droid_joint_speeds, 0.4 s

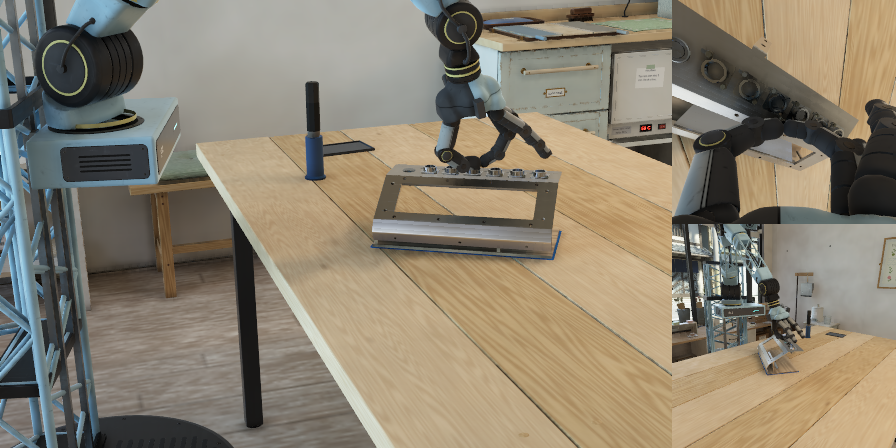R joints 26 36 30 112 -11 24 -3, 730 30 129, 22 21 -95, 96 13 25, 0, tips 0 -12 158, 30 110 168, 0 9 160, -30 110 168. Torso joints 464. Camera 408 -1680 579, 3 95 -31, 100 -4 -3

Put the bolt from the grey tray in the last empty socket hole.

[-0.02, 0.02, -0.02, 0.00, -0.01, -0.02, 0.01, 1.00, 0.000, 0.000, 0.000, 0.000, 0.000, 0.000, 0.000, 0.000, 0.000, 0.000, 0.000, 0.000, 0.000]
